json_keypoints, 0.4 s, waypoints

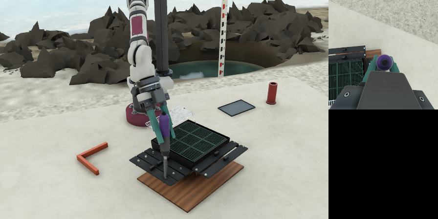R 537 -62 233, 48 15 -86, 30 -95 0, 29. Camera 1349 -300 773, -85 24 -47, 29 96 -3
{"arm": {"points": [478.7, -80.3, 336.9, 529.2, -38.8, 233.3, 543.8, -85.6, 233.3]}}

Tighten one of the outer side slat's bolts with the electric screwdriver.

{"arm": {"points": [478.9, -80.2, 330.6, 533.6, -52.4, 227.0, 539.7, -71.9, 227.0]}}
